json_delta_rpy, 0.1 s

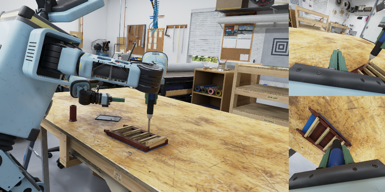R 521 -277 190, 0 0 -100, 87 -49 0, 32. L 526 -41 152, 87 -49 -7, -49 -87 2, 2. Base. Camera -310 -1119 447, 67 72 -19, 74 -67 6

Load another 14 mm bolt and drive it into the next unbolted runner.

{"right": {"position": {"x": 0.0, "y": 0.1, "z": -0.4}, "grip": 0.00}, "left": {"grip": 0.03}}
